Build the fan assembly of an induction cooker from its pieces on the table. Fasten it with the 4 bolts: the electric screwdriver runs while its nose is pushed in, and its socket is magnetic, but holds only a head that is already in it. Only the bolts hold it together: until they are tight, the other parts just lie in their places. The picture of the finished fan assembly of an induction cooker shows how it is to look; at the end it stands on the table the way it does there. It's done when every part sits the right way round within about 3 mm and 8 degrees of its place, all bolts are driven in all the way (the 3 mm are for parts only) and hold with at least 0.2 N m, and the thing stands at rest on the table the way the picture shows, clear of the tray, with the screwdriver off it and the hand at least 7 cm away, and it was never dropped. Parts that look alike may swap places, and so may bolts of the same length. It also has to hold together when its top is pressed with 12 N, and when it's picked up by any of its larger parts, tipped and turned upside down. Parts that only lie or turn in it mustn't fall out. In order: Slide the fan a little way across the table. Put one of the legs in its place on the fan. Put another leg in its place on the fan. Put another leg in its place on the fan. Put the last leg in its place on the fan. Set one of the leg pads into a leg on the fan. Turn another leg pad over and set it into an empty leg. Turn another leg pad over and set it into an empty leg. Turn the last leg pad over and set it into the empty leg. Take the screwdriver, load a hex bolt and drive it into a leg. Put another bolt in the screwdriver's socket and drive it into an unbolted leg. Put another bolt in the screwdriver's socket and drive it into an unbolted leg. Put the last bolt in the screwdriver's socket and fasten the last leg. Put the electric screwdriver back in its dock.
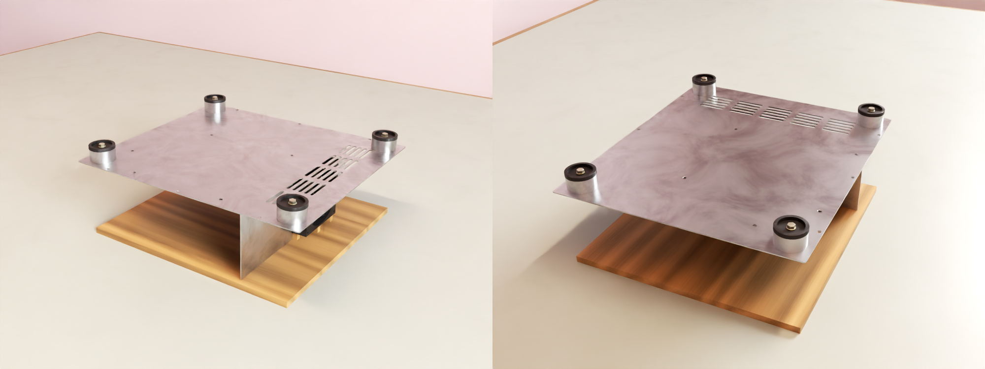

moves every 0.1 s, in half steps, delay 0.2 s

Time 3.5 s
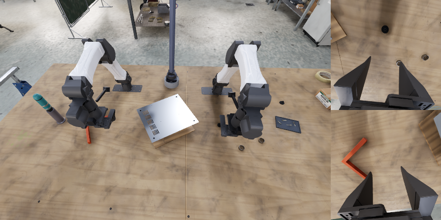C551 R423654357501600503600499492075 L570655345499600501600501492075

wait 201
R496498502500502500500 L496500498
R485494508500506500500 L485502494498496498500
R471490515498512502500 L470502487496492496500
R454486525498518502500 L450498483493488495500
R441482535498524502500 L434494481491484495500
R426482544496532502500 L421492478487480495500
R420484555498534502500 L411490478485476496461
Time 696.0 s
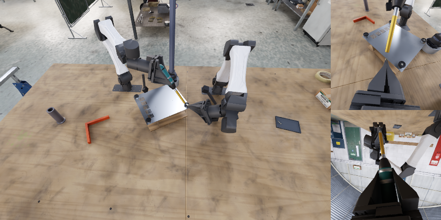C551 R504614377594511469528526593033 L522642366418549529539511591000

hold
hold
hold
hold
hold
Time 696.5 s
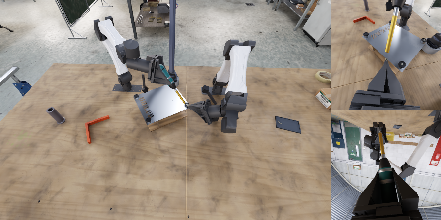C551 R504614377594511469528526593033 L522642366418549529539511591000

hold
hold
hold
hold
hold
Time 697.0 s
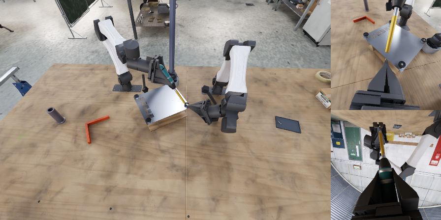C551 R504614377594511469528526593033 L522642366418549529539511591000

hold
hold
hold
hold
hold
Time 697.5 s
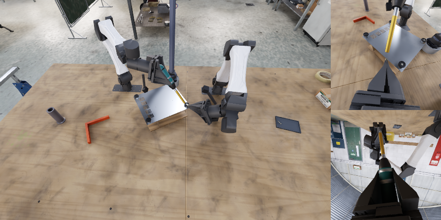C551 R504614377594511469528526593033 L522642366418549529539511591000

hold
hold
hold
hold
hold
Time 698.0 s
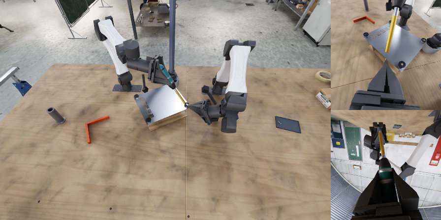C551 R504614377594511469528526593033 L522642366418549529539511591000

hold
hold
hold
hold
hold
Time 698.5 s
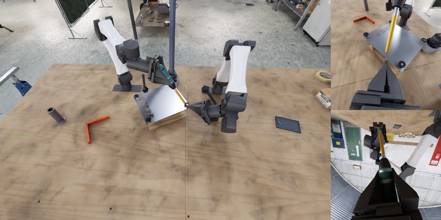C551 R504614377594511469528526593033 L522642366418549529539511591000

hold
hold
hold
hold
hold
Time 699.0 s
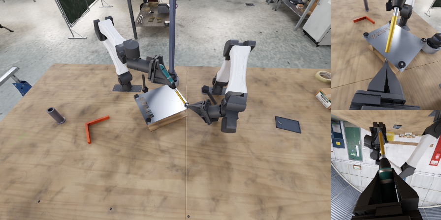C551 R504614377594511469528526593033 L522642366418549529539511591000

hold
hold
hold
hold
hold
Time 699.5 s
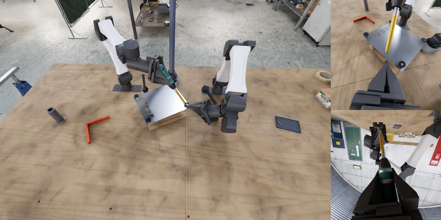C551 R504614377594511469528526593033 L522642366418549529539511591000

hold
hold
hold
hold
hold
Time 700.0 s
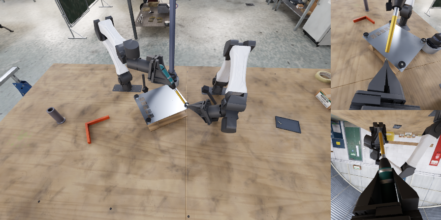C551 R504614377594511469528526593033 L522642366418549529539511591000

hold
hold
hold
hold
hold
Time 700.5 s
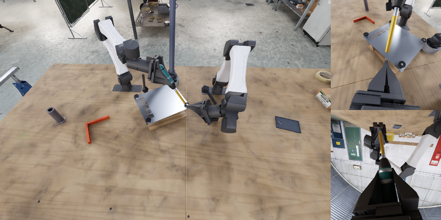C551 R504614377594511469528526593033 L522642366418549529539511591000

hold
hold
hold
hold
hold
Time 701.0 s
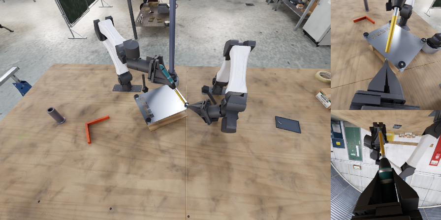C551 R504614377594511469528526593033 L522642366418549529539511591000

hold
hold
hold
hold
hold
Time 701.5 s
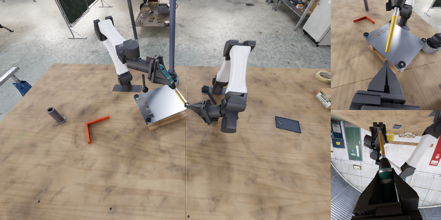C551 R504614377594511469528526593033 L522642366418549529539511591000

hold
hold
hold
hold
hold
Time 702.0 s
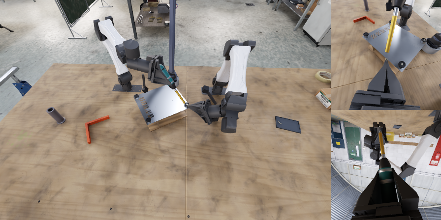C551 R504614377594511469528526593033 L522642366418549529539511591000

hold
hold
hold
hold
hold
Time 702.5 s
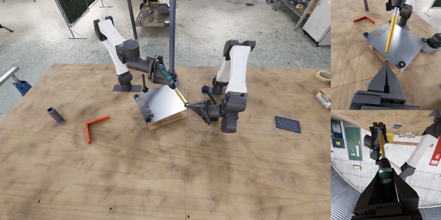C551 R504614377594511469528526593033 L522642366418549529539511591000

hold
hold
hold
hold
hold
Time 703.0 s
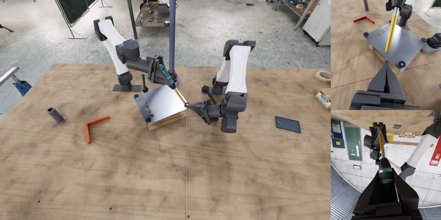C551 R504614377594511469528526593033 L522642366418549529539511591000

hold
hold
hold
hold
hold
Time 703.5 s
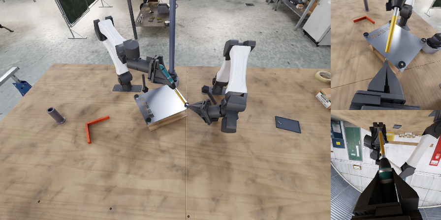C551 R504614377594511469528526593033 L522642366418549529539511591000

hold
hold
hold
hold
hold
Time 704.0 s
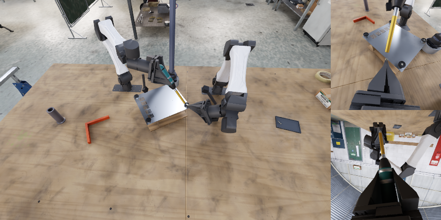C551 R504614377594511469528526593033 L522642366418549529539511591000

hold
hold
hold
hold
hold
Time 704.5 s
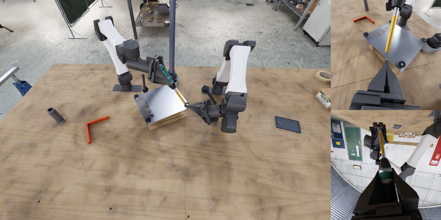C551 R504614377594511469528526593033 L522642366418549529539511591000

hold
hold
hold
hold
hold
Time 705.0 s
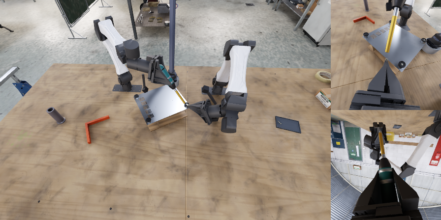C551 R504614377594511469528526593033 L522642366418549529539511591000

L502500498
L511498495
L521494492496502500500
L538488484489500505500
L552484480481498510500
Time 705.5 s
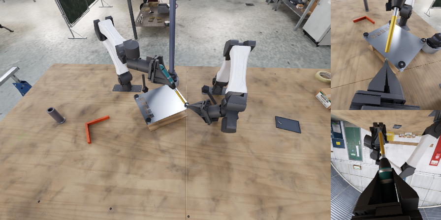C551 R504614377594511469528526593033 L523642366418549529539511591000

L575492484473496507500
L593502488468496502500
L604514493465494492500
L606520496466494484500
L608524494469494477500
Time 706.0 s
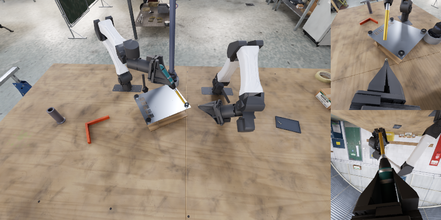C551 R504614377594511469528526593033 L540641363416551517536531588000

L610528490473494475500
L609532488479494474500
L611534488483492472500
L612536492489492471500
L612536498493494471500
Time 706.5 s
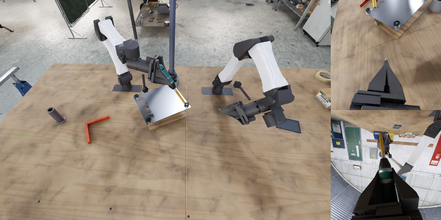C551 R504614377594511469528526593033 L566648361426567500539542582000

L615536503495494470500
L617534505497494470500
L617532505497492470500
L619534505499494470500
L615534505499494472500
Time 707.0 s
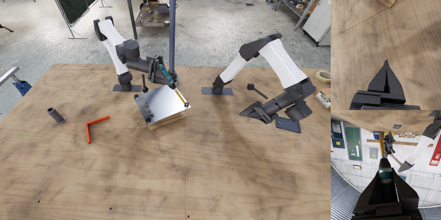C551 R504614377594511469528526593033 L593655361445583492543536583000

L613536504501494472500
L609534502501492472500
L607530502503492472500
L603526503503494474500
L597524501504494477500
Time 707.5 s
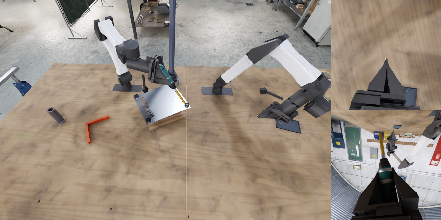C551 R504614377594511469528526593033 L619663362466593489545526585000

L593524504504494479500
L587526507506494479500
L581526507506494479500
L577526506506496481500
L571522504506496485500
